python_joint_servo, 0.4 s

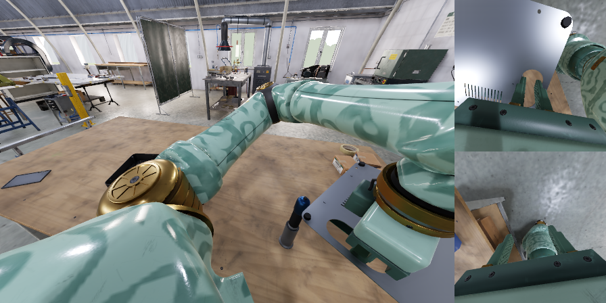R joints 99 75 -78 118 138 -124 -53, 423 -358 224, 0 0 -100, -64 -77 0, 72. L joints 114 33 -75 130 151 -130 -110, 364 113 304, 16 4 -99, -96 -25 -16, 19. Torso joints 262. Base. Head 69 33. Camera 130 83 556, 30 78 -55, 93 -36 0
right.servo_j([1.733, 1.302, -1.360, 2.065, 2.403, -2.158, -0.922])
right.gripper.move(0.072)
left.servo_j([1.996, 0.572, -1.309, 2.268, 2.642, -2.261, -1.919])
left.gripper.move(0.019)
torso.move(0.262)
base.move(0.000, 0.000, 0.000)
head.move(1.206, 0.583)

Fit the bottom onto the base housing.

right.servo_j([1.731, 1.302, -1.359, 2.064, 2.401, -2.156, -0.926])
left.servo_j([2.004, 0.569, -1.311, 2.273, 2.638, -2.264, -1.911])
left.gripper.move(0.040)
base.move(-0.011, 0.008, 0.042)
